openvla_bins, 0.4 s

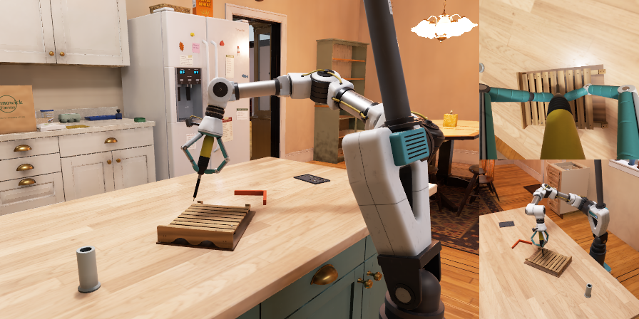R -129 63 1193, -23 97 4, 73 14 67, 21, tips 0 -17 165, 15 8 165, -15 8 165. Base. Camera 446, -1 -98 -20

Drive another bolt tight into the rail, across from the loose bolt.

93 149 82 156 120 92 8 128 128 128 128 128 128 128 128 128 128 128 128
